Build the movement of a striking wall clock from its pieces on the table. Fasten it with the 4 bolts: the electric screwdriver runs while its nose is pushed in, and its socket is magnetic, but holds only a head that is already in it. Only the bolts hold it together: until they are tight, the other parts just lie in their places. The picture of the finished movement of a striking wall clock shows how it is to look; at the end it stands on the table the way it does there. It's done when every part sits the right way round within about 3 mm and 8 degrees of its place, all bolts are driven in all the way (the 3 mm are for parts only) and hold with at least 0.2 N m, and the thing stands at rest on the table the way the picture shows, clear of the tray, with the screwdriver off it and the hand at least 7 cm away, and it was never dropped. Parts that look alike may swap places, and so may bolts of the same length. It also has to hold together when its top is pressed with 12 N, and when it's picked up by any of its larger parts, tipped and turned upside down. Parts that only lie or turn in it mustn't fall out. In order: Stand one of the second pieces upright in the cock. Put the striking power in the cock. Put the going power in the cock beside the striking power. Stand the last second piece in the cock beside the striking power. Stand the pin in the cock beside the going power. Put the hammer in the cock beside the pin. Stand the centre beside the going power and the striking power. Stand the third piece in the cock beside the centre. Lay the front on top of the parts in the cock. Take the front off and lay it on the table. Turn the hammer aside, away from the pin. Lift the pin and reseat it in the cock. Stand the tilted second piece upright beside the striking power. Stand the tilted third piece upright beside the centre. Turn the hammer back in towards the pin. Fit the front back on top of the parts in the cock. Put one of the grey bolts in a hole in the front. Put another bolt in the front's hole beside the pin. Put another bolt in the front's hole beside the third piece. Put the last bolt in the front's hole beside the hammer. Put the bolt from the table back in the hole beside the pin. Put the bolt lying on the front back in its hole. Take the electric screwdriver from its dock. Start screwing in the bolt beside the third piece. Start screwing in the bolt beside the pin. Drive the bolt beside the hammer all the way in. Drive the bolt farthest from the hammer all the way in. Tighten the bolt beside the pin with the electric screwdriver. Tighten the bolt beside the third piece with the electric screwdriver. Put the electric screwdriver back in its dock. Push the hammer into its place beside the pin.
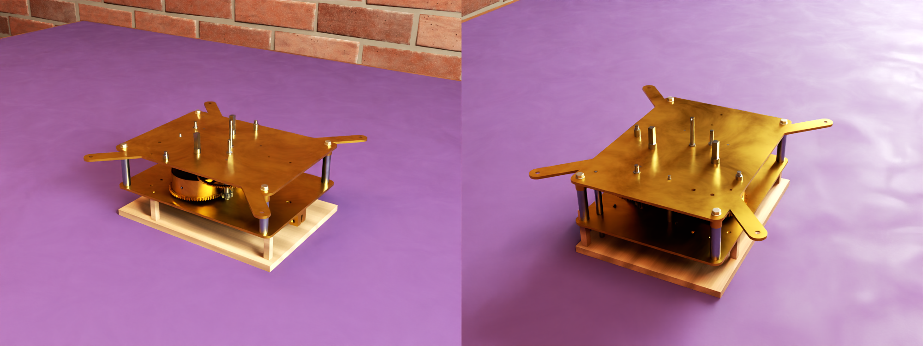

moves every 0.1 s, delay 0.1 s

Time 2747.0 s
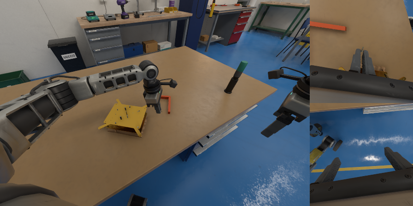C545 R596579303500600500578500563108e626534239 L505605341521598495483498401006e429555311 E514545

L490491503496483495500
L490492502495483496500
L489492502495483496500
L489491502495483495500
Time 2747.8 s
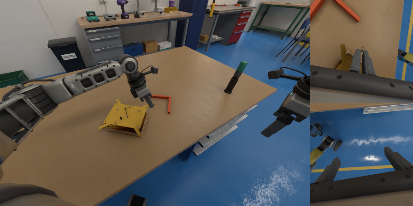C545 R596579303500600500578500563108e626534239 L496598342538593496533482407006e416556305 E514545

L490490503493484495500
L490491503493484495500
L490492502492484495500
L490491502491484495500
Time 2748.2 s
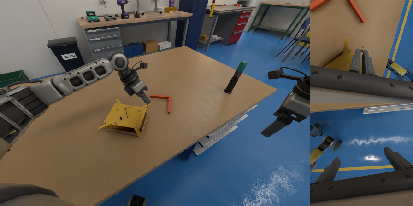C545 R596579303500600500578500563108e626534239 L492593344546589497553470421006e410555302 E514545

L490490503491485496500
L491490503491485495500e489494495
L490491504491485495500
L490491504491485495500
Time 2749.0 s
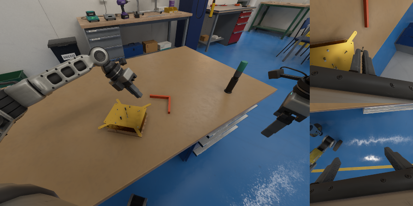C545 R596579303500600500578500563108e626534239 L483586346560580497574443464006e401553296 E514545

L490501502489487495500
L489502502489487495500
L490503502488486495500
L491503503488487495500
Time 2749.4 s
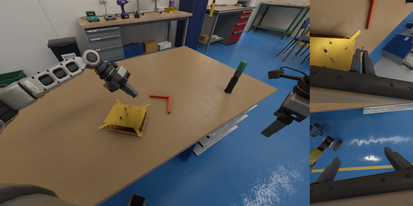C545 R596579303500600500578500563108e626534239 L479586347566575497574434490006e397553293 E514545

L491504503488488495500
L490503503488487495500
L490503503488487495500
L490503503487488495500
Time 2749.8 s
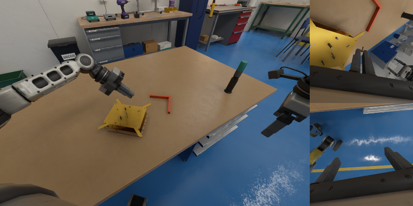C545 R596579303500600500578500563108e626534239 L474587348572569498568429517006e394553290 E514545

L490503502487489495500
L490503502487489495500
L490503502487489495500
L490503502486489495500
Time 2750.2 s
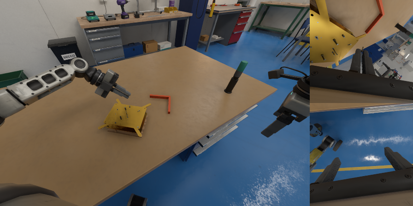C545 R596579303500600500578500563108e626534239 L470589349578563498557430543006e392554287 E514545

L490503503486489495500
L490503503486490494500
L490504503486490494500
L490504502485490495500
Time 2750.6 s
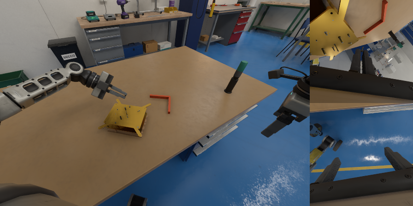C545 R596579303500600500578500563108e626534239 L466590350583556499543437565006e391555285 E514545

L490503502485491495500
L490502503485491495500
L490503503485491495500
L490503503485492495500
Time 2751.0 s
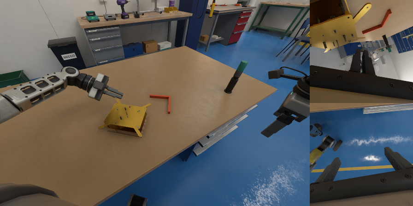C545 R596579303500600500578500563108e626534239 L461591352587549499527452583006e390555284 E514545

L489503502484492494500
L489504501484493494500
L489504502484493495500e501500501
L490504502484493495500
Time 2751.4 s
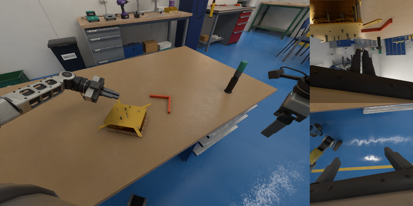C545 R596579303500600500578500563108e626534239 L456592352591541500513471595006e391557284 E514545

L490503502485493495500
L490504502485494495500
L492511501489496496500
L496518499494498498500
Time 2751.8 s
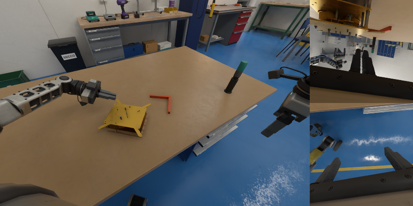C545 R596579303500600500578500563108e626534239 L452594353594533500502494600006e391558284 E514545

L499515499
L499506500
hold
L500500500
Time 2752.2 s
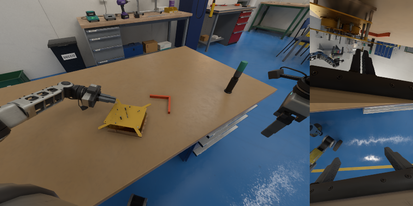C545 R596579303500600500578500563108e626534239 L451599353595532500500500600006e393560285 E514545

hold
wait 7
L500503501
L500506502499500500500
L501507501
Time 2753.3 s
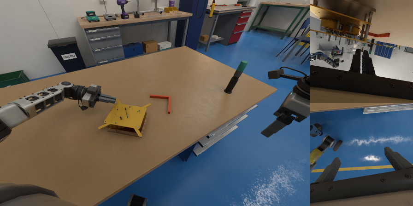C545 R596579303500600500578500563108e626534239 L451600353595532500500500600006e394560285 E514545

L501505500
L501503500
hold
L500500500
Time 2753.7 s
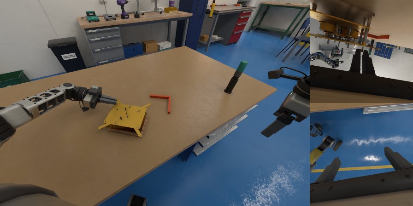C545 R596579303500600500578500563108e626534239 L451602354595532500500500600006e395562285 E514545

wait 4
L500501501
L500502501
L500503500
hold
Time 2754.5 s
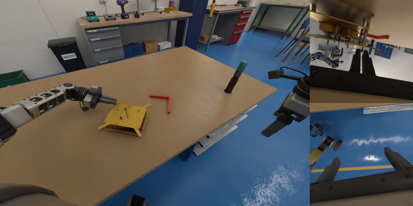C545 R596579303500600500578500563108e626534239 L451603354595532500500500600006e395562286 E514545

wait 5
L500501500
L500499500
L500498500
L499497500
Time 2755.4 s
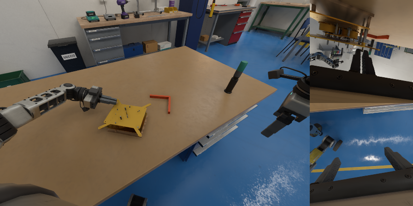C545 R596579303500600500578500563108e626534239 L451603354595532500500500600006e395562286 E514545

hold
L500501500
L501503500
hold
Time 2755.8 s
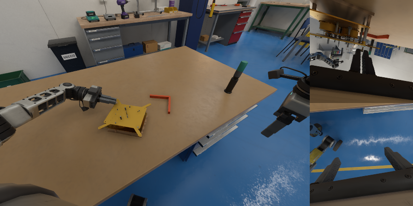C545 R596579303500600500578500563108e626534239 L451602354595532500500500600006e395562286 E514545

L500502500
hold
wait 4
L500500500
L500499500
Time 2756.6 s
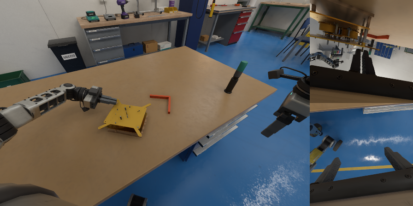C545 R596579303500600500578500563108e626534239 L451603354595531500500500600006e395562286 E514545

L499498499
hold
hold
L500501501
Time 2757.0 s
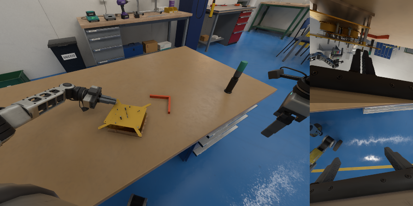C545 R596579303500600500578500563108e626534239 L451602354595532500500500600006e395562285 E514545

L500502501
L500502500
L500502500
hold
hold
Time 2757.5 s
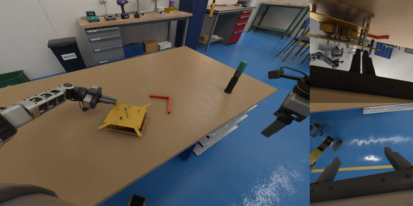C545 R596579303500600500578500563108e626534239 L451603354595531500500500600006e395562286 E514545

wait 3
L500500500
L500499500
L500498500
hold
hold
